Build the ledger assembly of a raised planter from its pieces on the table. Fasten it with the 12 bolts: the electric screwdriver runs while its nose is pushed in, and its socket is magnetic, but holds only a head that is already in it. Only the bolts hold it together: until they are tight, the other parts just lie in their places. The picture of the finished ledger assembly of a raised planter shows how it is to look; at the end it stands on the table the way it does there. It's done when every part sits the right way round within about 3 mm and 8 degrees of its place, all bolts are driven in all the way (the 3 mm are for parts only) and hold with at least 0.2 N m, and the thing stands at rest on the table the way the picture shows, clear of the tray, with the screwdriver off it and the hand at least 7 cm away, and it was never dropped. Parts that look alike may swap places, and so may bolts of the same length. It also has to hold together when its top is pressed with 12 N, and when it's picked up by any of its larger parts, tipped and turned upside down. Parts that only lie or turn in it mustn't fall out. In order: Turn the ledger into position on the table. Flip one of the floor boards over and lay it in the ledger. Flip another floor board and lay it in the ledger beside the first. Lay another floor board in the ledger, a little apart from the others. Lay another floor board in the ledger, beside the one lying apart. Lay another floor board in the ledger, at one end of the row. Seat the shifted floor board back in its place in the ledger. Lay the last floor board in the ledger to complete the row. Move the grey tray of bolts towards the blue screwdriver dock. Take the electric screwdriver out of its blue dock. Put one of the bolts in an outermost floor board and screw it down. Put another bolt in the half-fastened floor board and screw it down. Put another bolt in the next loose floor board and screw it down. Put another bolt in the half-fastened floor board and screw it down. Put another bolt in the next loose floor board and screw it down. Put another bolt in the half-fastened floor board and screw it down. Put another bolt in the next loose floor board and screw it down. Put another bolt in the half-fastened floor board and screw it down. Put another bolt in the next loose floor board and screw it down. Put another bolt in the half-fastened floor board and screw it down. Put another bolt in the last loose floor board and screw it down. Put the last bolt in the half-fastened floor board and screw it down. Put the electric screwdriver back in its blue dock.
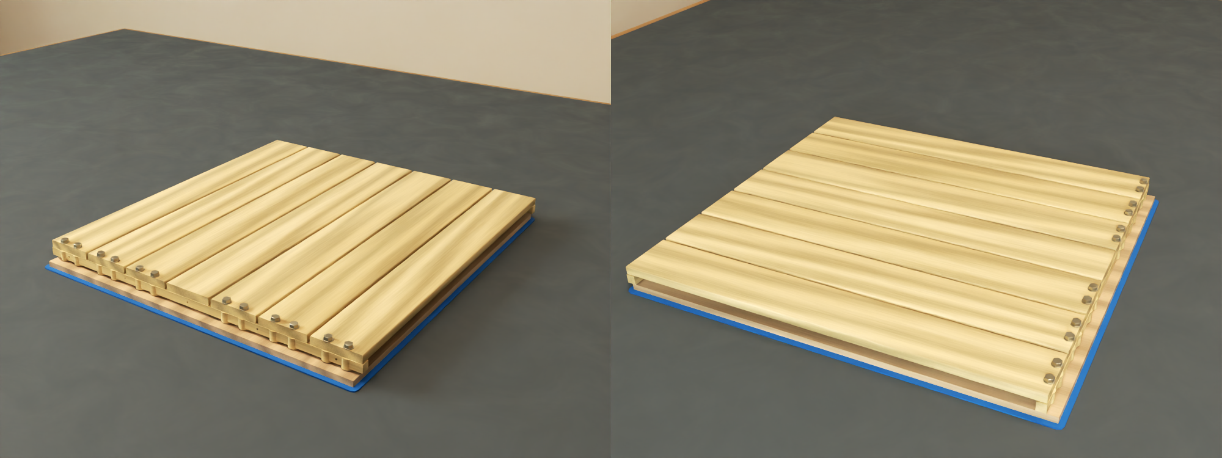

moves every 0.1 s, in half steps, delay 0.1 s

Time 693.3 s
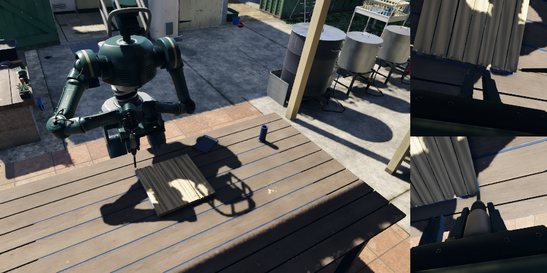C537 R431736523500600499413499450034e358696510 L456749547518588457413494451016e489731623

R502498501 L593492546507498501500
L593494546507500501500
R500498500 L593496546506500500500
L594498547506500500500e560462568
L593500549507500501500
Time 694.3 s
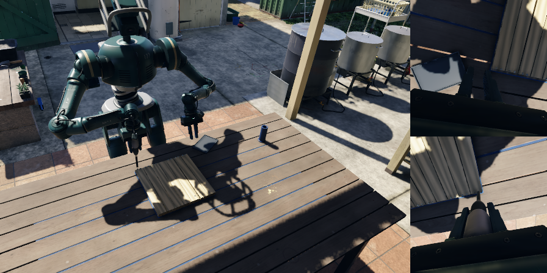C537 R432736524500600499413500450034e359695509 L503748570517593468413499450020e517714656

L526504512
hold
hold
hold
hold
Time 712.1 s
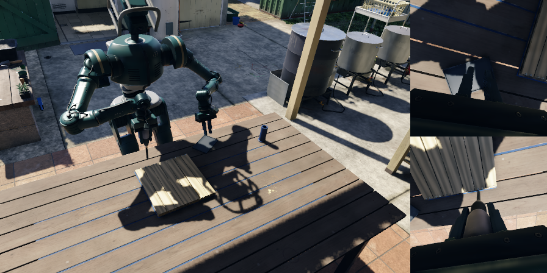C537 R446727532501600499416500446034e375687510 L521749583519594470416500446020e528710672

B503536522
B503538523
B503538522
B503537522
B502535521
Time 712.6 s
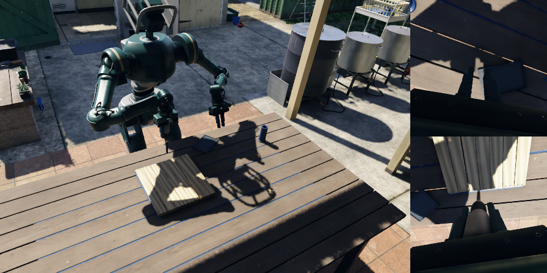C537 R472727547501600499421500439034e406687519 L543749604522594472421500439020e542710695

B502532519
R499498502 B502529517
B502525515
B502520512
B501514508
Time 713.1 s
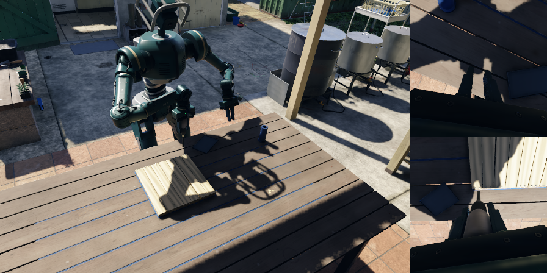C537 R488727558501600499424500434034e422687525 L556749619523594473425500434020e549710708

B501509505
hold
B501503503
B502508505
B504515509
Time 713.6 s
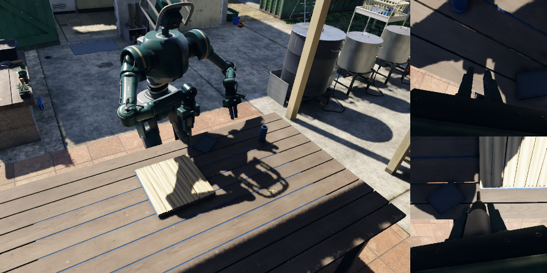C537 R493727562501600499426500433034e427687527 L560749624524594474426500433020e551710712

B507521513
B508526516
B509530518
B510533520
B511536522
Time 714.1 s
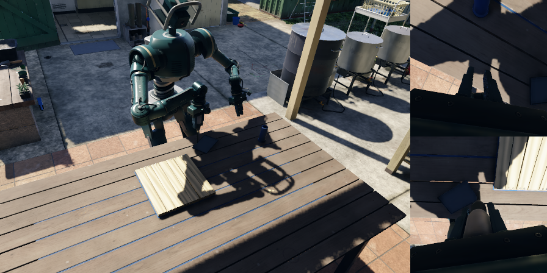C537 R507727569501600499429500430034e443687532 L571749635525594475429500430020e558710722

B511538523
B511538524
B511537524
B511536523
B510534521
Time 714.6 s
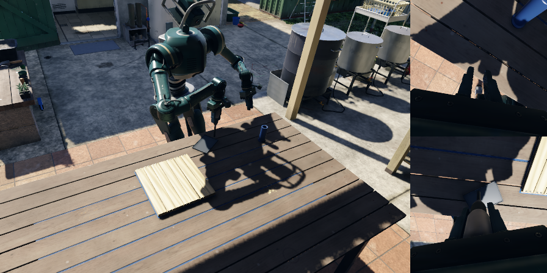C537 R531727585501600499435500424034e470687542 L589749655527594477435500424020e569710741

B509532519
B508527517
B507522513
B505517510
B503511507
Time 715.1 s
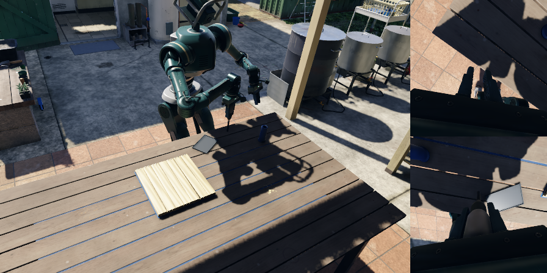C537 R550727598501600499440500420034e491687551 L602749672528594479440500420020e577710757

hold
hold
hold
hold
hold
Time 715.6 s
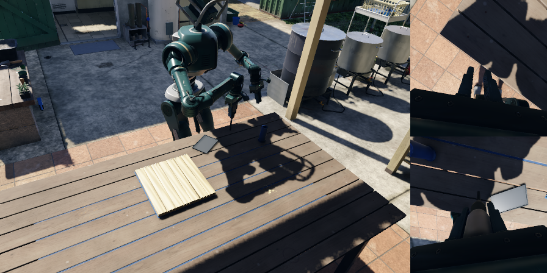C537 R552727600501600500441500419034e495687553 L604749675529594479441500419020e578710760

hold
hold
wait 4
R503496500
R511492502
R524486503e526478501
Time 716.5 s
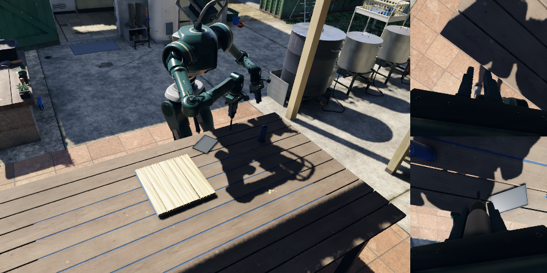C537 R553727601501600499441500419034e495687553 L604749676529594479441500419020e578710760

R543478505500498500500e541468504
R561470506e555462510
R574464509500496500500e564454518
R584460510
R591462511
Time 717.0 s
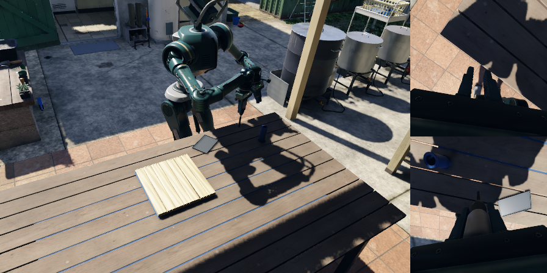C537 R567720602501600499443500418034e507679556 L604749676529594480441500419020e578710760

R594466510501498498500
R596468509500496497500
R594470508498496499500
R596474509498496499500
R591478511
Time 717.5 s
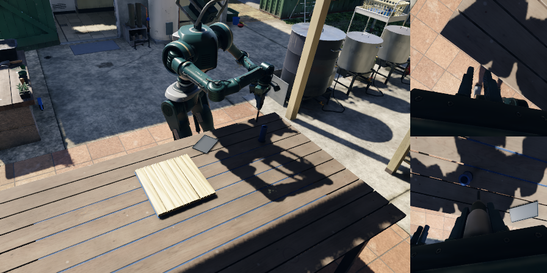C537 R592712605500600500445500417034e525672567 L604749676529594480441500419020e578710760

R583484508498496499500
R569488507
R548492502
R530494502
R513498501
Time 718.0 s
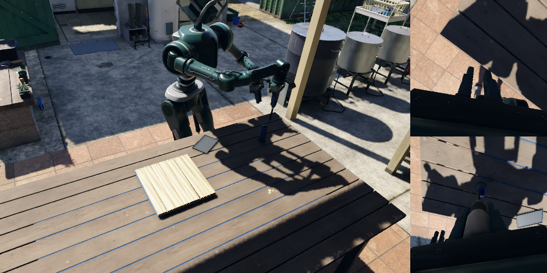C537 R610709606501600499447499415034e539666583 L604749676529594479441500419020e578710760

hold
hold
hold
R500498500
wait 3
R497502500
R492508501
R484520500
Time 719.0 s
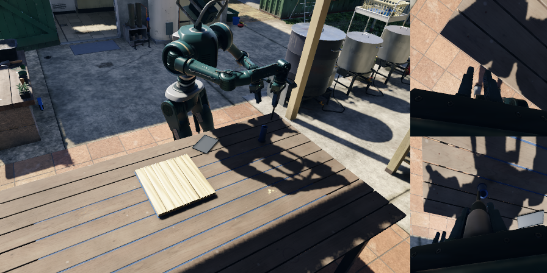C537 R610709606501600499447500415034e539666583 L604749676529594479441500419020e578710760

R479528500e484514478
R476538500
R476546503
R482556503502500501500
R489558501
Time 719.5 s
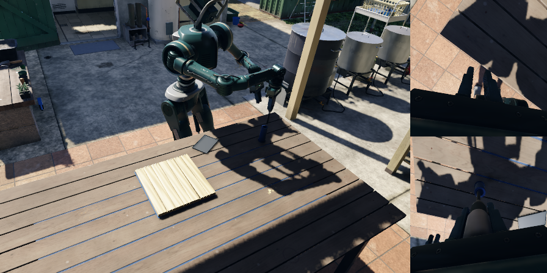C537 R605717607501600499447499415034e535671578 L604749676529594479441500419020e578710760

R493558499
R497556500
R500552500
R502546501
R502544501
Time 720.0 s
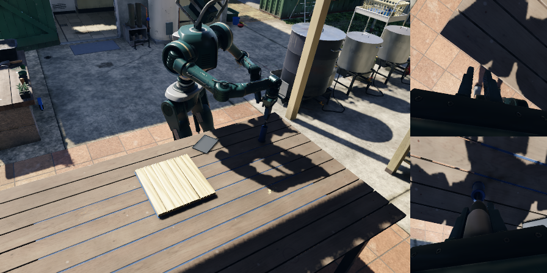C537 R603733607501600499447500415034e533679578 L604749676529594479441500419020e578710760

R500538500e499512502
R500532500
R500524497
R500518500
R500512500
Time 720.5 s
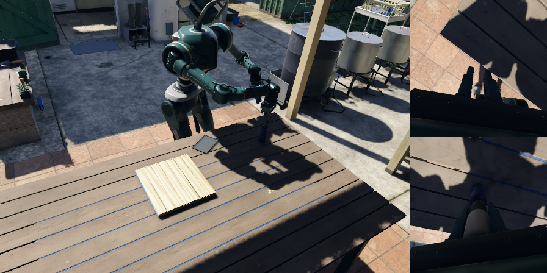C537 R604742607501600499447500415034e533683580 L604749676528594479441500419020e578710760

hold
hold
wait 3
R500502500
R500506500
R499508502
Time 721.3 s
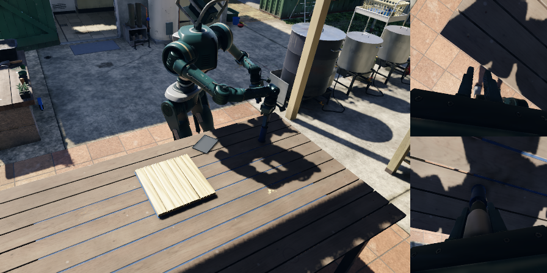C537 R604744607501600499447500415034e533684580 L604749676529594479441500419020e578710760

R499508502
R500508500
R500508500
R500498500
hold
